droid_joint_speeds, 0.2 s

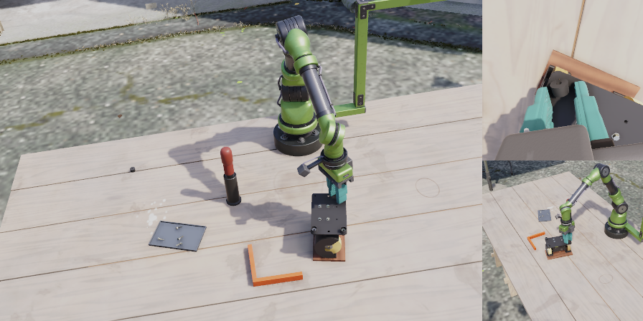R joints 14 24 21 103 -23 66 -121, 407 34 118, -3 8 -100, 93 36 0, 26. Camera 1516 -245 1210, -77 2 -64, 11 99 -11

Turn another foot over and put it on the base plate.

[0.01, -0.02, 0.00, 0.03, 0.01, -0.02, 0.00, 0.99]
